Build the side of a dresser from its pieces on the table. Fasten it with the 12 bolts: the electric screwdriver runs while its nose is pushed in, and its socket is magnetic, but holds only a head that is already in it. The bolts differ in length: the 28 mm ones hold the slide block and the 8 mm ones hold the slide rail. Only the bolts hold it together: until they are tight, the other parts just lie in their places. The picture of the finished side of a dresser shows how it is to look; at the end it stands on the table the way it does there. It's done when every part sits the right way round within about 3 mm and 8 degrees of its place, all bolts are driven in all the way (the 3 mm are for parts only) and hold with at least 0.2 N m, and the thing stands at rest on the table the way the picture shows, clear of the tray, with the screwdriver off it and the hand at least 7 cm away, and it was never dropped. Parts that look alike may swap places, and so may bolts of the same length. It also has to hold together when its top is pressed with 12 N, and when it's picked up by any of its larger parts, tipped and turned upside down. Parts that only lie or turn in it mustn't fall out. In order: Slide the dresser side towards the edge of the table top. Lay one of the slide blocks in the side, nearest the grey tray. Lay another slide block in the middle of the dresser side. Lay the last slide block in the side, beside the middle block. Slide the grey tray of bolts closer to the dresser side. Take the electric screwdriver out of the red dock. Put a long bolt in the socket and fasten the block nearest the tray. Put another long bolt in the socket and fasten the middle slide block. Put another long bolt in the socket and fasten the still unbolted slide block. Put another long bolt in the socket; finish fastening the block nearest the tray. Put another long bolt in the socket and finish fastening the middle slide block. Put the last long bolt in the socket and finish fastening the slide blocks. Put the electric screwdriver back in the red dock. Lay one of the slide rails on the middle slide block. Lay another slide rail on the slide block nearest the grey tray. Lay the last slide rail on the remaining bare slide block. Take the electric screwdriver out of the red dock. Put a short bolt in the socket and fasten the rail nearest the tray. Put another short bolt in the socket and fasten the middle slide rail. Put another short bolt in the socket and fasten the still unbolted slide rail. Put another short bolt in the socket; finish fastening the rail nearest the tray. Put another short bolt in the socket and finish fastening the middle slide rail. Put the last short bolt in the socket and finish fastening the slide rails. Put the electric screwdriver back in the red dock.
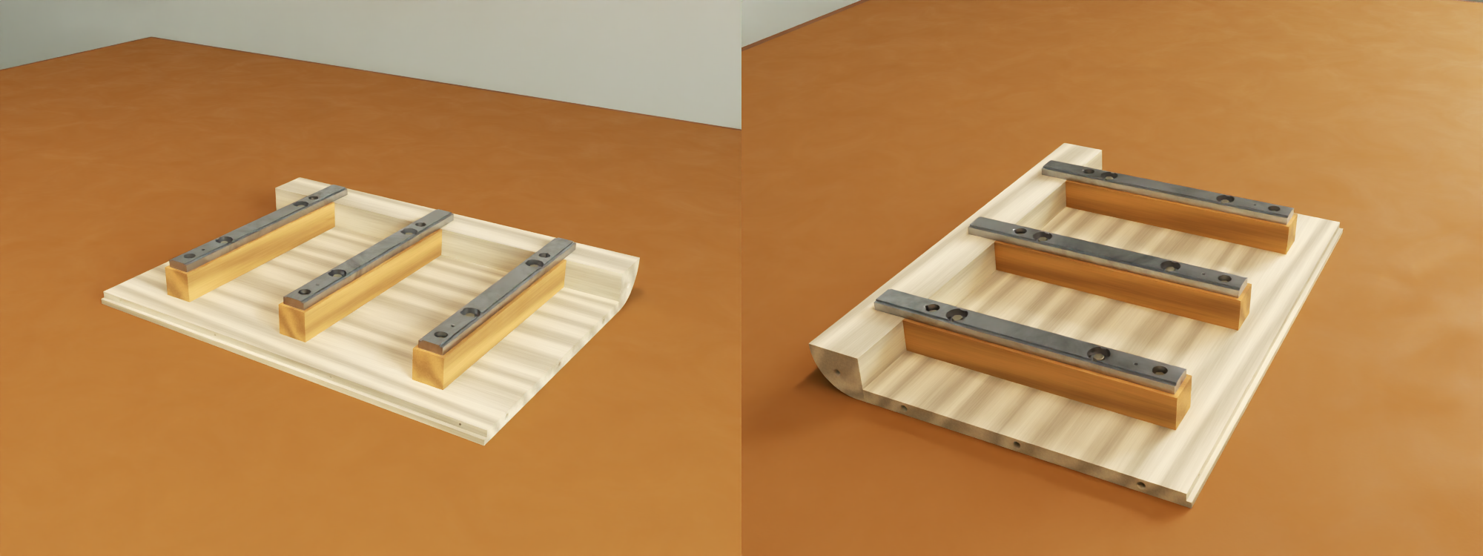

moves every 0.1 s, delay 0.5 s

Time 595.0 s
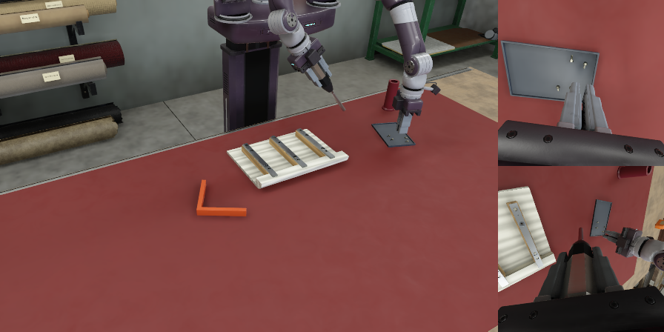C535 R560634556558580515569441543033e512527577 L630681560500600501509501400008e607574603

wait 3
L502504501499501500500
L506511501499503500500
L508515502499504500500
L507514502499504500500
L504512502
L501509501500501500500
L500505501
hold
hold
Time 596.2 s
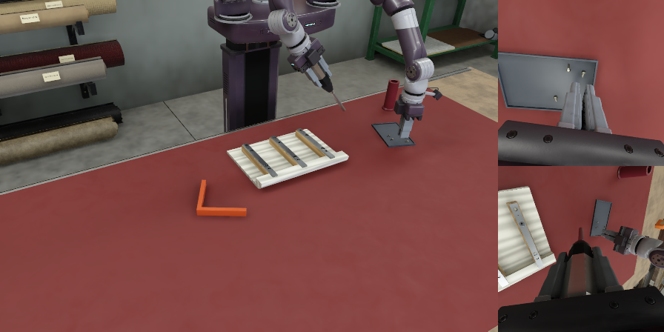C535 R560634556558580515569441543033e512527577 L633687560500600500504500400008e609580604

L499499501
hold
L499500501
L499501501
L500502501
L500502501
L499502501
hold
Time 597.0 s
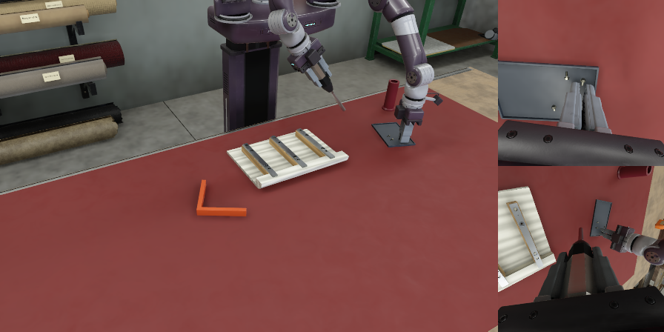C535 R560634556558580515569441543033e512527577 L633690560500600500503500400008e609584604

L500500501
L500501501
L499499501
hold
hold
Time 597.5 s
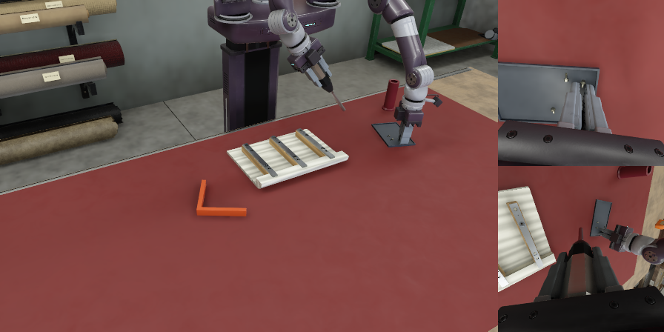C535 R560634556558580515569441543033e512527577 L633691560500600500503500400008e609585604

L500499501
hold
L500499501500500500497
hold
hold
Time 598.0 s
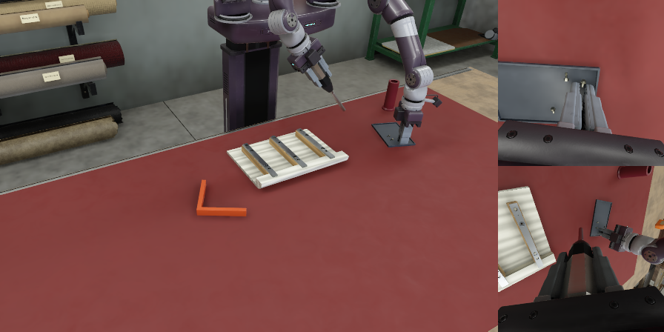C535 R560634556558580515569441543033e512527577 L633691560500600500503500400008e609585604

hold
hold
L499499501500500500496
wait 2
L500495501500500500505
L500487501
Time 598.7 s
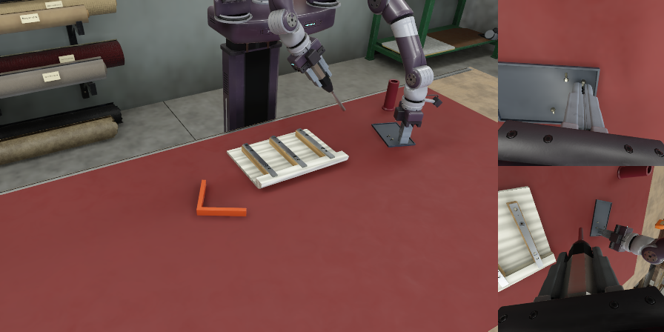C535 R560634556558580515569441543033e512527577 L633691560500600500503500400002e609585604

L500482501
L500483501
L500488501
L499494501
L499497501
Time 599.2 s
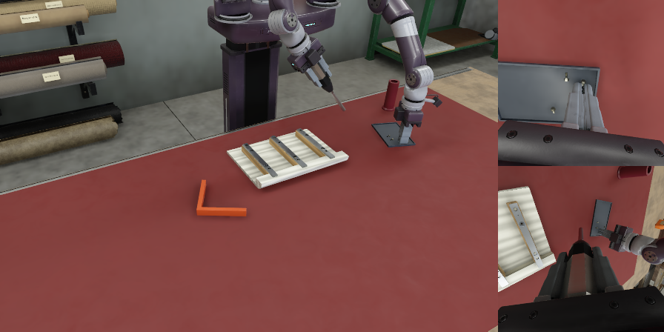C535 R560634556558580515569441543033e512527577 L633690560500600500503500400002e609583604

hold
hold
hold
L496498502499492501500
L491497502498481503500
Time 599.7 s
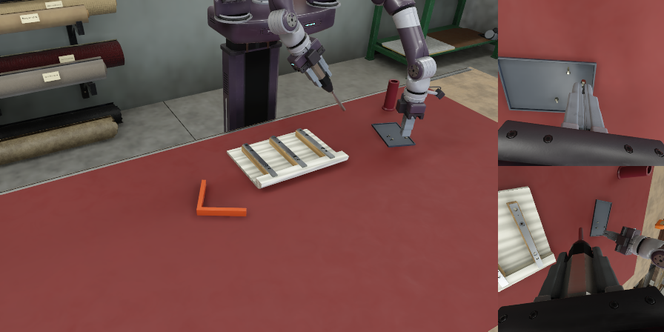C535 R560634556558580515569441543033e512527577 L633684560500600500503500400002e609578604

L486496502497471505500
L482495502497464507500
L481494502497462508500
L481494502498461509500
L481494503499461510500
L481494503500462510500
